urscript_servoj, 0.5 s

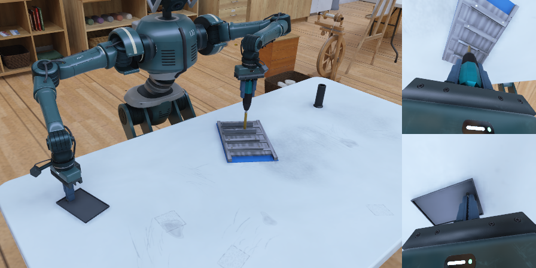R joints 63 86 -85 77 -86 68 70, 358 -607 775, 0 0 -100, -99 -16 0, 2. L joints 107 44 -98 118 -78 87 -127, 388 147 956, 1 0 -100, -35 -94 0, 33. Torso joints 334. Base. Camera 1356 -873 1575, -67 54 -50, 62 79 3
servoj([1.0980, 1.5078, -1.4837, 1.3417, -1.5070, 1.1881, 1.2277]) # right
rq_move(251) # right
servoj([1.8595, 0.7630, -1.7171, 2.0595, -1.3658, 1.5157, -2.2228]) # left
rq_move(177) # left
set_torso([0.334])
set_base([0.000, 0.000, 0.0000])

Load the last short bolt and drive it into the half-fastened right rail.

servoj([1.1314, 1.5374, -1.4446, 1.3840, -1.5233, 1.2603, 1.2277]) # right
rq_move(255) # right
servoj([1.8488, 0.7627, -1.7233, 2.0577, -1.3744, 1.5116, -2.2251]) # left
rq_move(254) # left
